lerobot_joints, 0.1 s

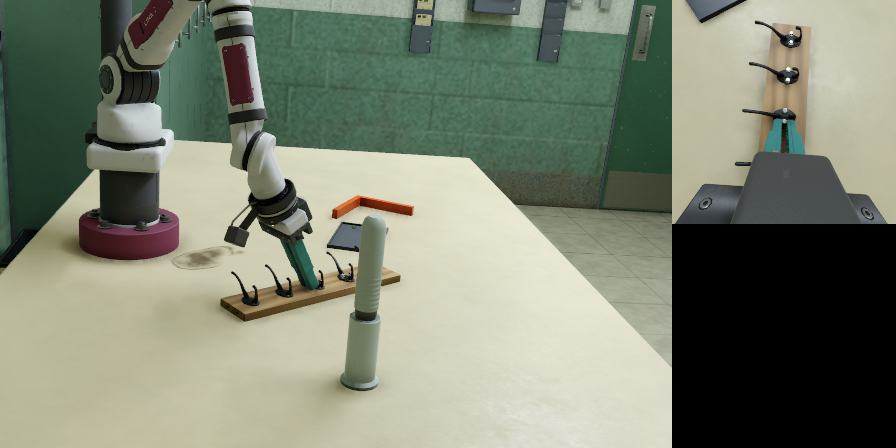R joints 51 41 119 51 38 -152, 307 -196 787, 38 28 -88, 59 -81 0, 6. Camera 238 -1351 1252, 9 95 -31, 99 -7 8
{"j1.pos": 51.1, "j2.pos": 41.4, "j3.pos": 119.4, "j4.pos": 50.5, "j5.pos": 38.3, "j6.pos": -152.3, "grip.pos": 8}

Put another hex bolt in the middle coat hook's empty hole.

{"j1.pos": 51.1, "j2.pos": 41.5, "j3.pos": 119.4, "j4.pos": 50.8, "j5.pos": 38.2, "j6.pos": -152.5, "grip.pos": 25}
